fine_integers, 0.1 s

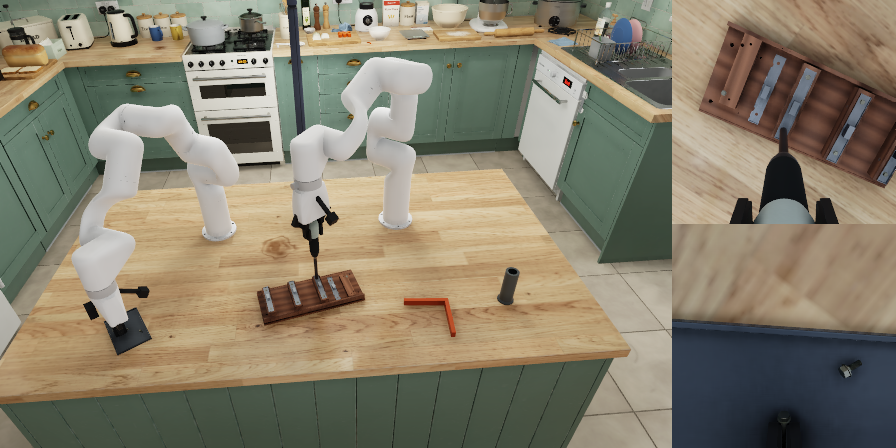R 529 -547 29, 1 -2 -100, 81 58 0, 2. L 390 23 230, 3 2 -100, 61 -79 0, 34. Camera 1444 44 1028, -80 4 -60, 7 100 -3
52868,-54739,2867,14237,27805,-165,202,39010,2307,23031,-29665,-10050,-508,3421

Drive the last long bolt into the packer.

52864,-54742,3215,14236,27807,-167,39,38966,2346,22569,-29565,-10157,-450,17
